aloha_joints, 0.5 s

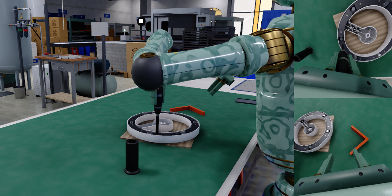R joints 50 48 -45 129 78 -87 43, 488 -133 136, 45 45 -77, 71 -71 0, 60. L joints 80 62 -62 121 131 -128 101, 437 289 171, 1 0 -100, 0 -100 0, 29. Torso joints 251. Base. Camera -213 941 417, 71 -66 -25, -67 -74 1
[1.392, 1.085, -1.080, 2.109, 2.290, -2.233, 1.765, 0.27, 0.873, 0.834, -0.785, 2.252, 1.366, -1.511, 0.759, 0.55, 0.251, 0.000, 0.000, 0.000]

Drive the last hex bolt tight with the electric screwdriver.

[1.380, 1.082, -1.081, 2.103, 2.278, -2.227, 1.757, 0.18, 0.874, 0.833, -0.786, 2.251, 1.367, -1.512, 0.759, 0.55, 0.251, 0.000, 0.000, 0.000]
